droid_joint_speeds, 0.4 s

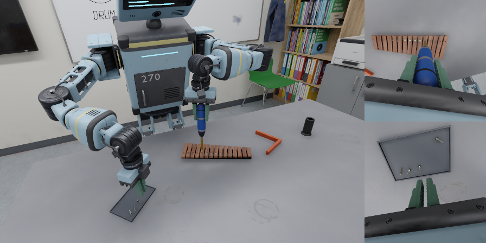R joints 95 34 -91 80 78 -74 -2, 561 -205 61, 3 4 -100, -75 66 0, 8. L joints 106 28 -84 111 87 -95 48, 425 82 215, 0 0 -100, -57 -82 0, 34. Torso joints 448. Base. Camera 1058 -186 585, -84 25 -49, 32 95 -7

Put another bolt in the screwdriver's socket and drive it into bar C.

[-0.07, -0.12, -0.01, -0.26, -0.02, -0.03, 0.14, 0.92, 0.00, 0.00, 0.00, 0.00, 0.00, 0.00, 0.00, 0.82, 0.000, 0.000, 0.000, 0.000]
